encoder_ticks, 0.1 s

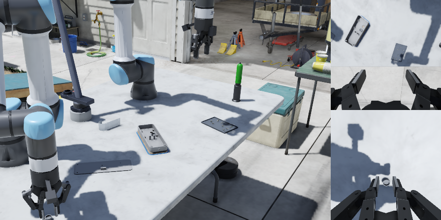R joints -38 9 128 138 90 -8, 483 -588 53, 0 -1 -100, -50 -87 1, 31. L joints 8 -2 90 88 90 8, 516 219 360, 0 0 -100, 0 100 0, 85. Camera 1243 -1134 758, -51 76 -40, 83 56 2
1610,2156,3504,3615,3072,1952,31,2140,2030,3070,3052,3072,2141,85

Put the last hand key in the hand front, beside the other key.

1606,2157,3532,3643,3072,1948,31,2140,2030,3070,3052,3072,2141,85
